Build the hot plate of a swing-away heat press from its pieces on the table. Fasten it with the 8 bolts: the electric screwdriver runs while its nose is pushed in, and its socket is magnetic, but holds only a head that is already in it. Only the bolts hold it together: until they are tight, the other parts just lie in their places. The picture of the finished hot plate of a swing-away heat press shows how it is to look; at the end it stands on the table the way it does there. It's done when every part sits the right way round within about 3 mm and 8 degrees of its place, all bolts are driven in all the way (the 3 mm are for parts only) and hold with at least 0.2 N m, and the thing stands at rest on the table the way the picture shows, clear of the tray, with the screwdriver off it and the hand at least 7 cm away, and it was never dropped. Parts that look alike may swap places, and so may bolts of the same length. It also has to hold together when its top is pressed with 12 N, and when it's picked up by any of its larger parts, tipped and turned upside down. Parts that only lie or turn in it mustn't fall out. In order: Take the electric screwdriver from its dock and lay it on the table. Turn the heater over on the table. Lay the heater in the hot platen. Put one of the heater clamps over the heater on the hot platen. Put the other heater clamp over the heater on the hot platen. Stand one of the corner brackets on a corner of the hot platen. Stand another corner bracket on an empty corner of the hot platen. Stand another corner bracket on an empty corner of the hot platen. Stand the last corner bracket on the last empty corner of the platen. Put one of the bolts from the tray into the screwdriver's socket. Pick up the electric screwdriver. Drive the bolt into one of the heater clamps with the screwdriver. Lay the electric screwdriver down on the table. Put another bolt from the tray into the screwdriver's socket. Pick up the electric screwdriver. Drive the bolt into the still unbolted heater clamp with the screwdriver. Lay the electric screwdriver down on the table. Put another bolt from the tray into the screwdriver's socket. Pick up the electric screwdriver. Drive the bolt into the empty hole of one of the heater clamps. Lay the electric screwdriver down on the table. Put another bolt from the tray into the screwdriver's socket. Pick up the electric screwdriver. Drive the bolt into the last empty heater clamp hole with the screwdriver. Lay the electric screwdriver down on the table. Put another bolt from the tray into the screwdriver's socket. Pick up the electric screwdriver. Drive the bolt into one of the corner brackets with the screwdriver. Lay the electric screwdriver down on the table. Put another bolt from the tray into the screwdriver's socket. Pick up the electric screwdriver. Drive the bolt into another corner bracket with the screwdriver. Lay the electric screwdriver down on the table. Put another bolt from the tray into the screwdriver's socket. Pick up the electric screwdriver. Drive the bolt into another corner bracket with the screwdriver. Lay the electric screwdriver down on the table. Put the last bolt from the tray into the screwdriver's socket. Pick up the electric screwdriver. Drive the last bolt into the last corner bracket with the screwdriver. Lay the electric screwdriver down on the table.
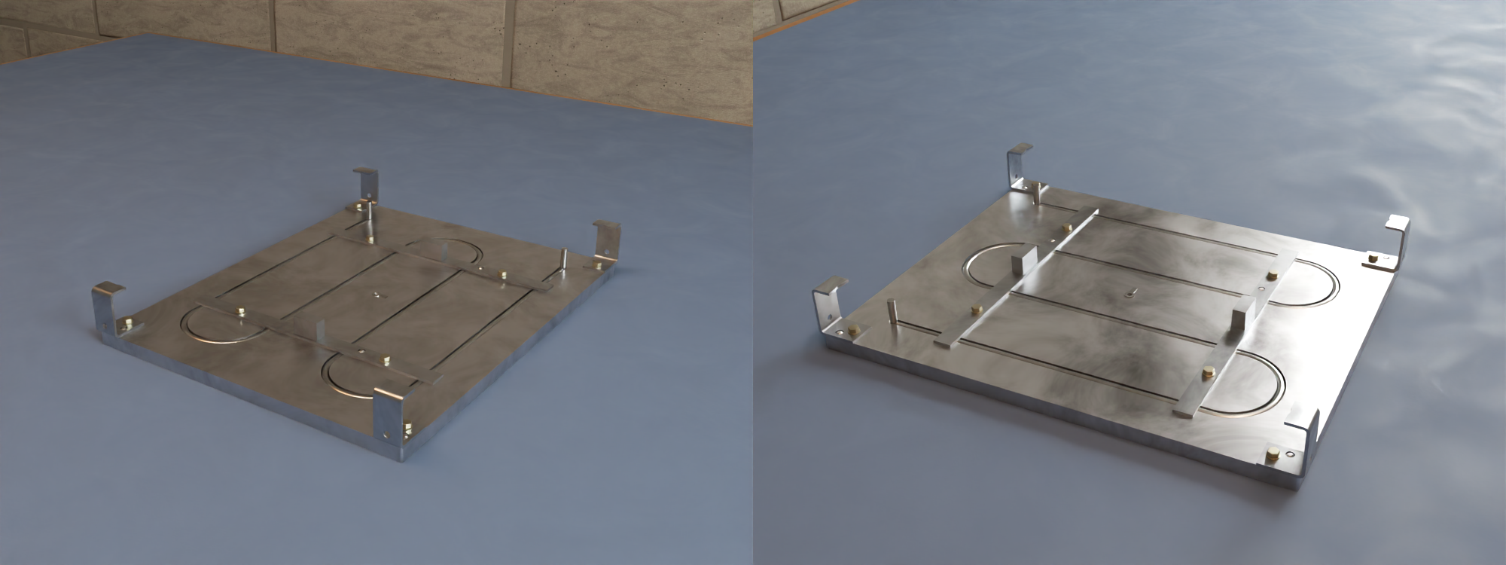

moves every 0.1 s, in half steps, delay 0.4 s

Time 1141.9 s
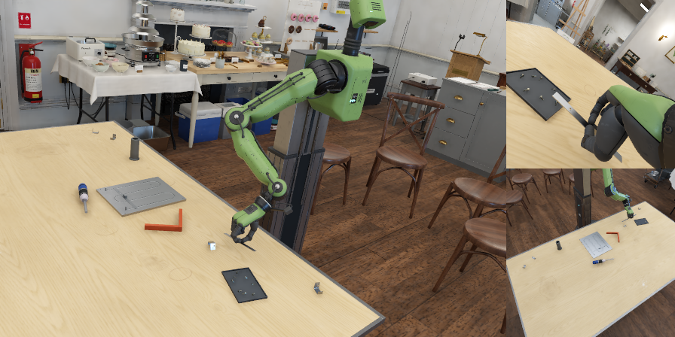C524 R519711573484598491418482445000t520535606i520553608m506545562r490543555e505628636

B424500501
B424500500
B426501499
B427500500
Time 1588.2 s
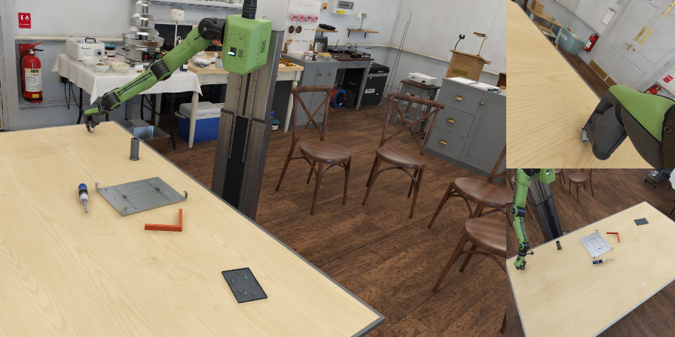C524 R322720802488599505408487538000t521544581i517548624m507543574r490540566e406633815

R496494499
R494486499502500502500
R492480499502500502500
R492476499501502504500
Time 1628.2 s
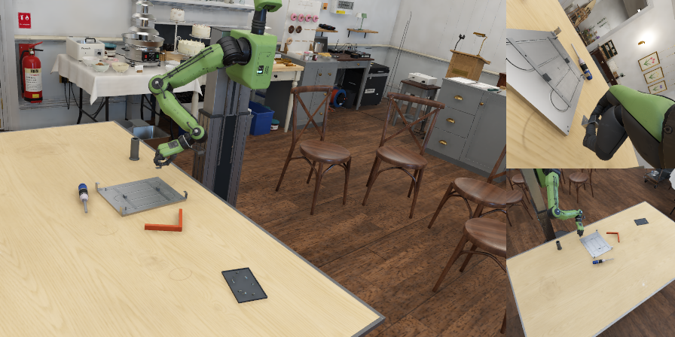C524 R430709697458588521423478440000t518538606i520550607m507545563r490543555e419636742

hold
hold
hold
R500500500
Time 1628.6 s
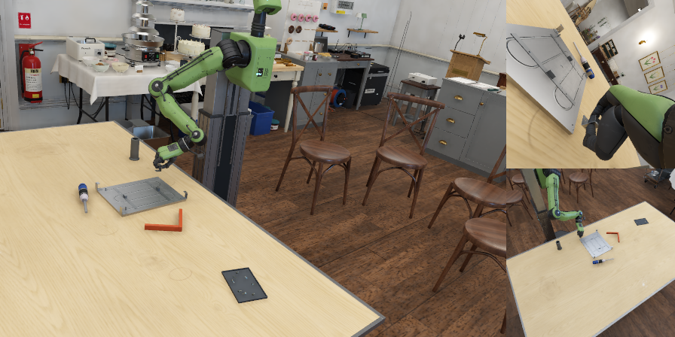C524 R430713697458588521423478440000t518538606i520550607m507545563r490543555e419639742

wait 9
Rt501509495
hold
hold
hold
hold
R500504500
R498512502502498500500
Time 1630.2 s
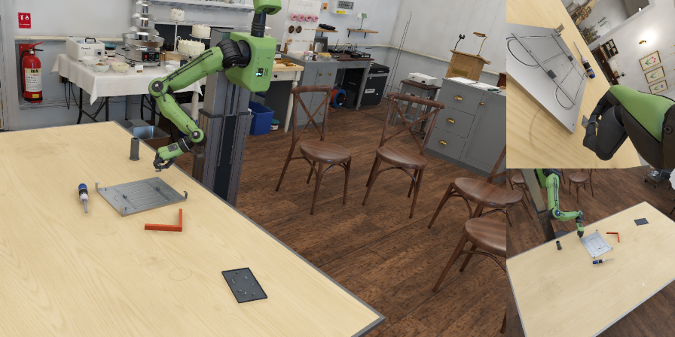C524 R430713697459589521423479440000t518538606i520550607m507545563r490543555e419639742

R496520501502498498500
R498522502503500496500
R498520500503502496500
R500518500503500496500
R500512500
R500504500500500498500
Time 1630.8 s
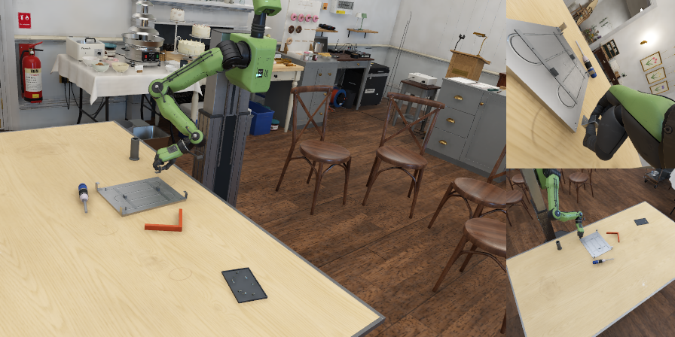C524 R430715697459588522424479439000t518538606i520550607m507545563r490543555e419641742

hold
R502500500
hold
hold
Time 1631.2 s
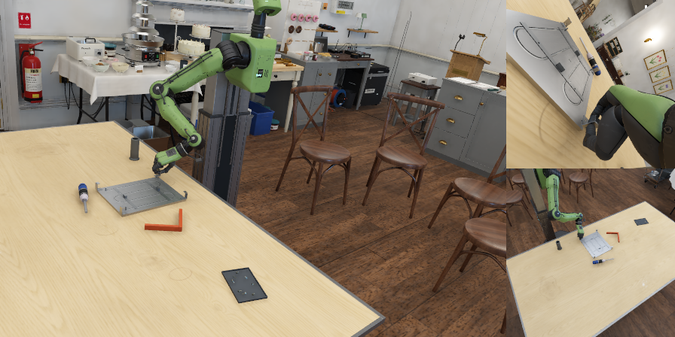C524 R430719697461589524423482439000t518538606i520550607m507545563r490543555e420642743

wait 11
R502502500502502500500
R502504500
R502504500
R500504500500500498500
R500504500
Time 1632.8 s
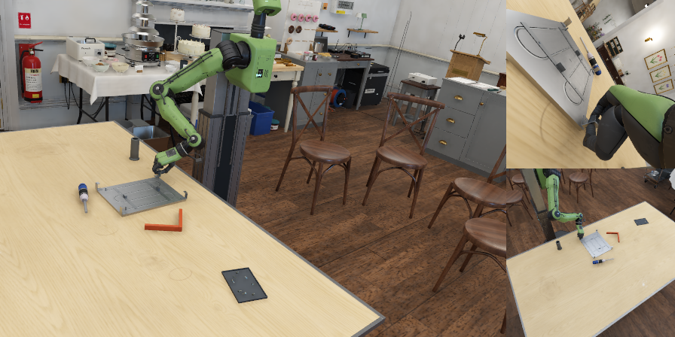C524 R430719697461589523423482439000t518538606i520550607m507545563r490543555e420642744

hold
R500502500
hold
hold
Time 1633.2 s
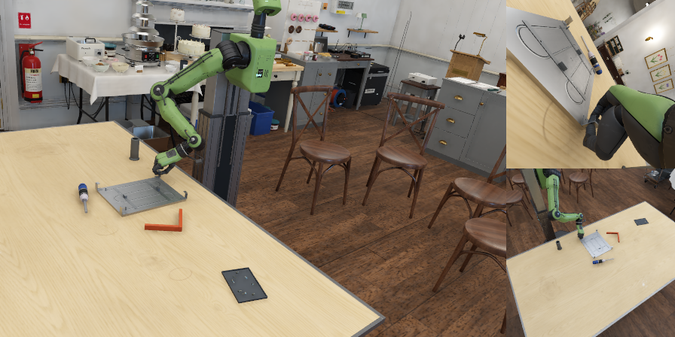C524 R430720697462589524422483439000t518538606i520550607m507545563r490543555e421643744

R498500500
R498500502
R498500502
R498500500
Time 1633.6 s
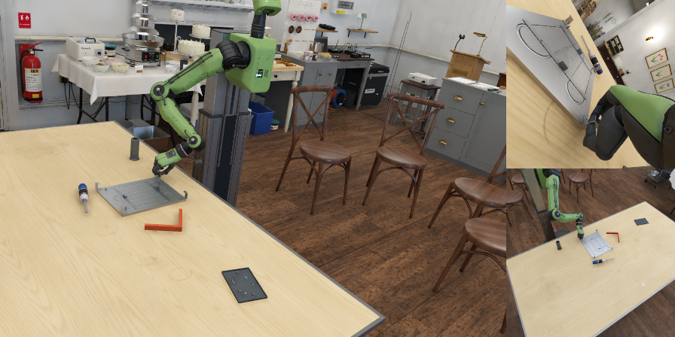C524 R430721697462589524422483439000t518538606i520550607m507545563r490543555e421644744

R498500500
R498498500
R498498502
hold
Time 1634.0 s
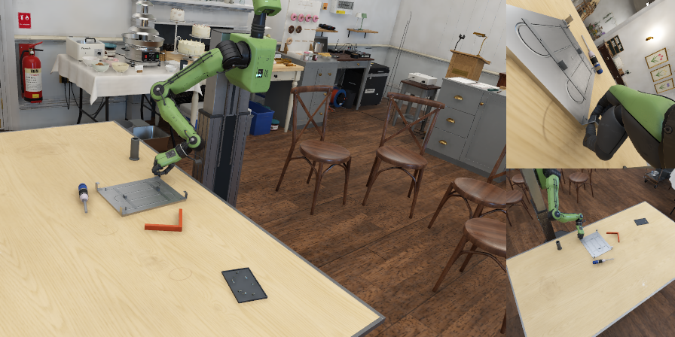C524 R430721697462589524422483439000t518538606i520550607m507545563r490543555e421643744

hold
R500500500
R502500500
hold
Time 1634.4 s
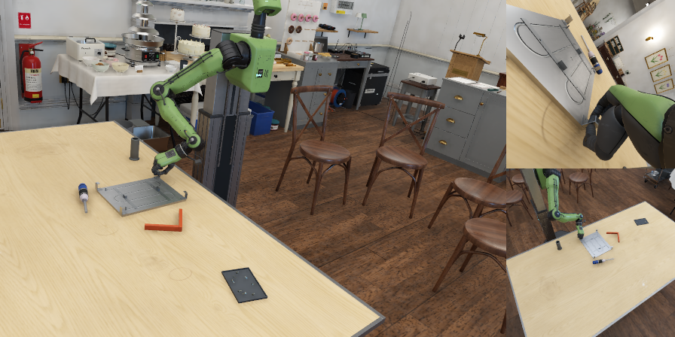C524 R429721697462589524422483439000t518538606i520550607m507545563r490543555e420643744

hold
hold
hold
hold
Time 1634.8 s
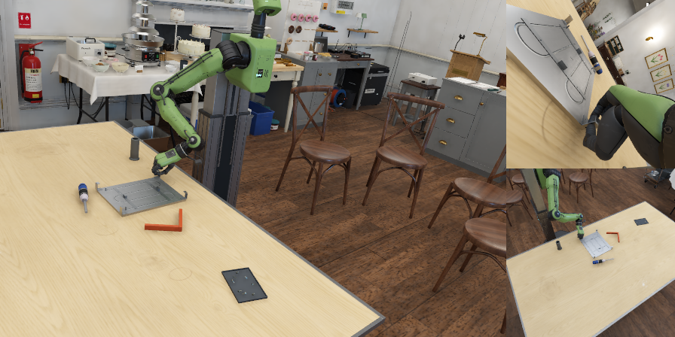C524 R430721697462589524422483439000t518538606i520550607m507545563r490543555e420643744

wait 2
Rt500505498i501495497
Rt500501500i500499500
Rt500499500i500501500
Rt500497500i499503500
Rt500496500i499504500
Rt500493501i499509500m500499502r500499502
Rt500496500m500500502r500499505
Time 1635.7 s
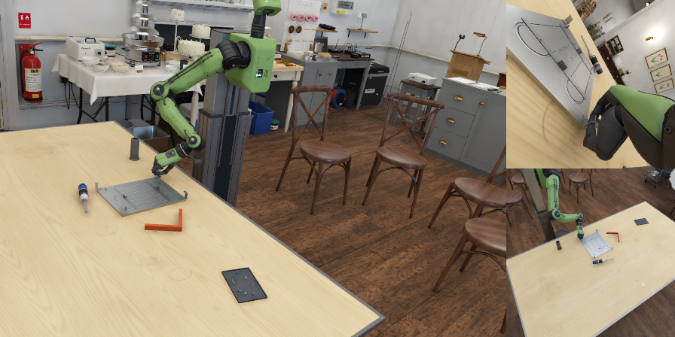C524 R430721697462589524422483439000t518538607i520550608m507545563r490543555e421643744

Rt500500499m500498507r500499505
Rt500503499m500499507r500499505
Rt500502500m499499507r500499505
Rm499501505r500499505
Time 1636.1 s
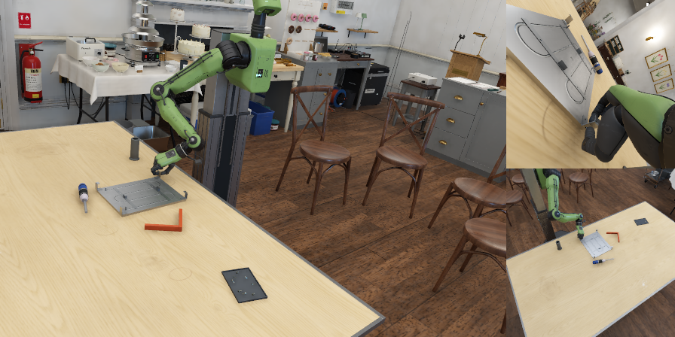C524 R430721697462589524422483439004t518532607i519557608m507544564r490542556e421643744

hold
hold
hold
hold
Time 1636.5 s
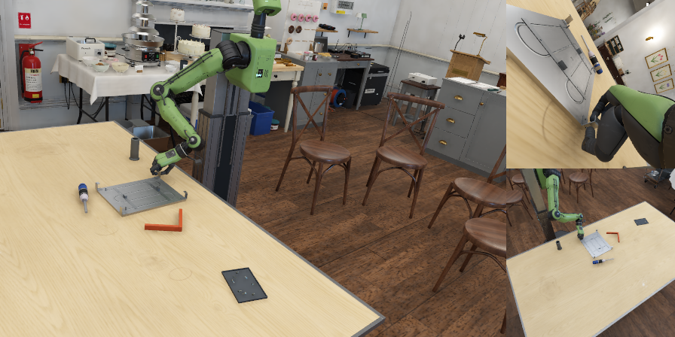C524 R430721697462589524422483439003t518534606i518560608m506543572r490541563e421643744

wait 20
Rt500492500i499508500
Rt499487501i498514500
Rt499487500
hold
hold
hold
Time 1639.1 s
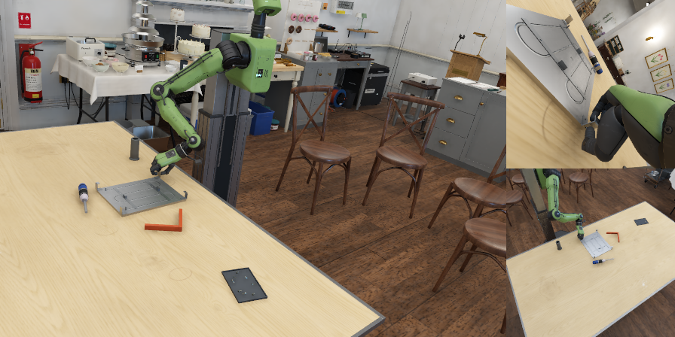C524 R430721697462589524422483439006t517532606i518562608m506544574r490540566e421643744

hold
hold
hold
hold
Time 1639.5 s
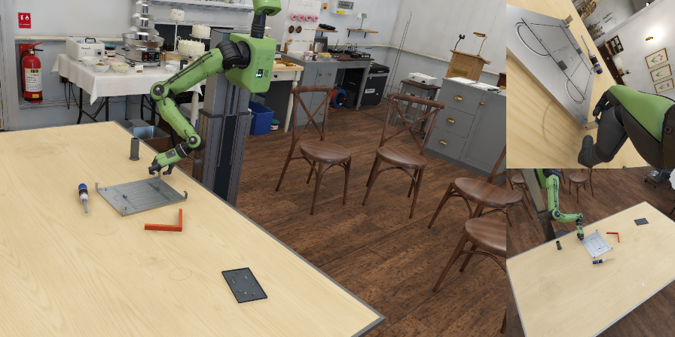C524 R430721697462589524422483439025t517519606i516574608m506544574r490540566e421643744

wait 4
R500496500
R500488502500500502500
R499478504497498504500
R497468508497496506500
R494464509497496506500
R494470511497498506500
R494478509
R497488506500500502500
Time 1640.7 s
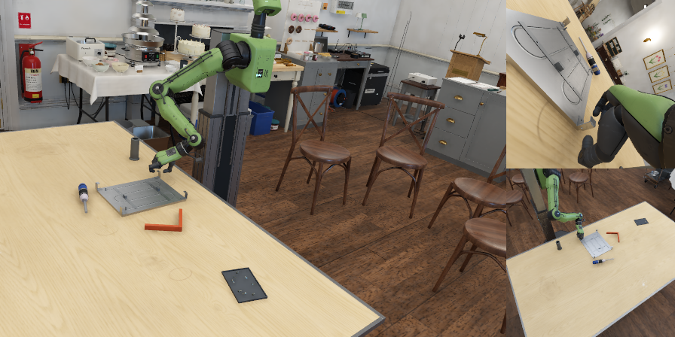C524 R429718698460589523423481439025t517519606i516574608m506544574r490540566e420642744

hold
hold
hold
hold
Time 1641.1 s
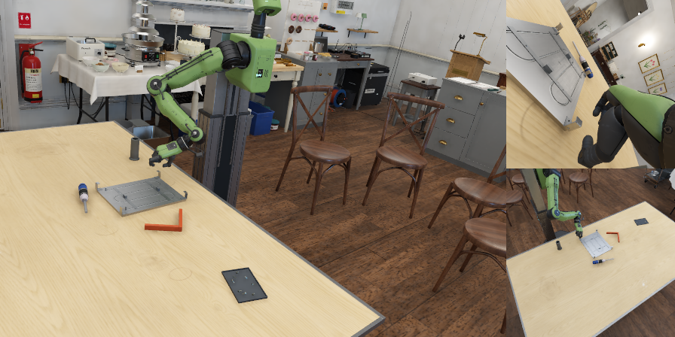C524 R428712700456588520425477438025t517519606i516574608m506544574r490540566e416637742

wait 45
R500490500500500502500t501506500i501493500
R500470500497498506500t501511500i501488500
R512460488495494503500i502488500
R535478459499490496500t500508500i500495500
R556500433502488488500t500505500i500496500
R564510422503488484500t500501500i500498499
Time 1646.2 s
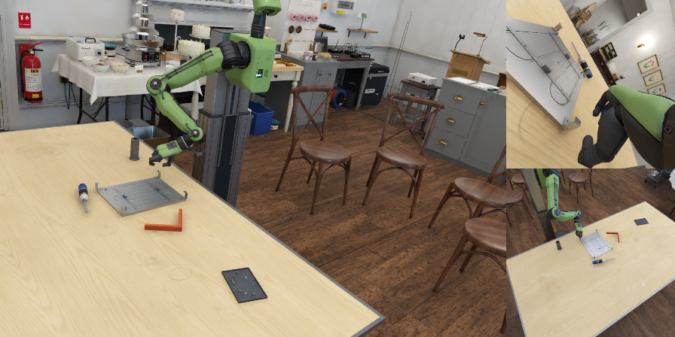C524 R428711700456587520425476438023t517520606i517573608m506544574r490540566e416636742

R565510420503486484500t500499498i502491496m500500499r500500499
R565508420501484484500t501508494i503485492m500500497r500500497
R565506420501482482500t502516491i504482490
R569504418501482484500t500497502i499506503m500500502r500500502
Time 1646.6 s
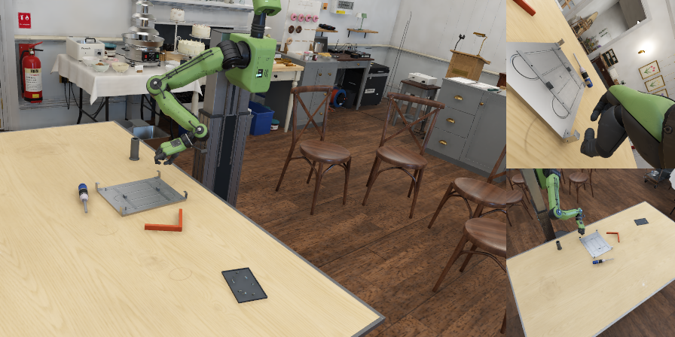C524 R434707692456588516429477434006t517532607i518563608m506544574r490540566e418637738

R571502419501482484500t499496503m500500502
R573500419501482484500i498510505m500500502
R572500423501480484500t500499502i499504502m500500501
R574498423501480484500t500500501
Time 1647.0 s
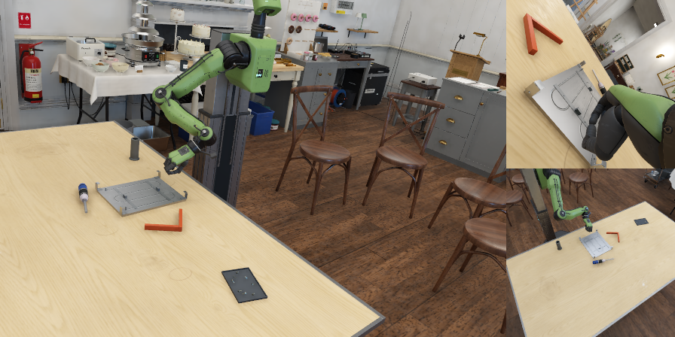C524 R448709675464593513434485426000t518538602i520550602m506543571r490540563e426646732

R572498421498478486500
R575496419498478486500
R575494419498478486500
R576490424498476487500
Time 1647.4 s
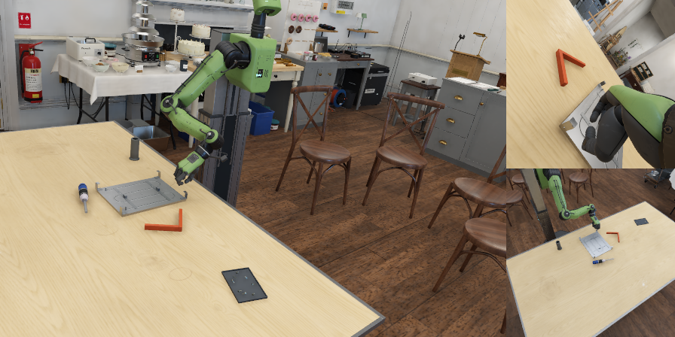C524 R463709658473596511443493418003t517534606i518560608m506543574r490540566e437654726

R570490433500478490500
R557492449499482492500
R538494466497488493500
R517496485498494498500
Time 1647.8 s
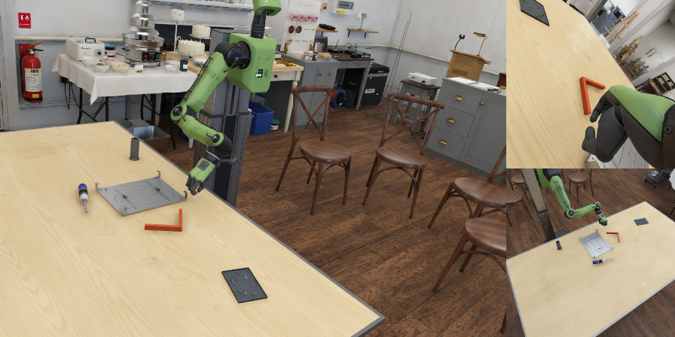C524 R478709641482598507456498410003t517534606i518560608m506543574r490540566e451659718

hold
hold
hold
hold
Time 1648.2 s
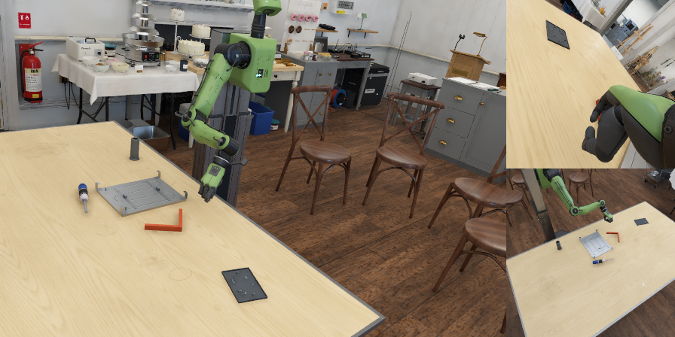C524 R490707629486599504468500405003t517534606i518560608m506543574r490540566e462660712

hold
B503500499
B509500498
R496500499 B519500495
R494502499500502500500 B528500492
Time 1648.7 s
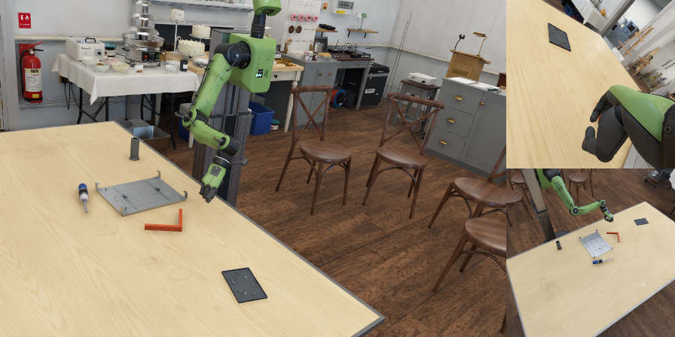C524 R490707628486599504469500405003t517534606i518560608m506543574r490540566e463660711

R490504498500502500500 B538500489
R490502500500502502500 B546499487
R490502500500502502500 B553499485
R492502501 B560499485
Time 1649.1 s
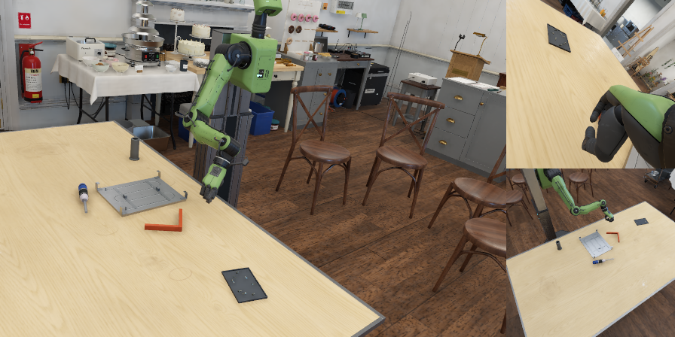C524 R491707626486599504468499405003t517534606i518560608m506543574r490540566e464660709

R494502499500502500500 B565499485
R496502499500502500500 B569499482
R494502501500502500500 B571499481
R493500503 B573499481
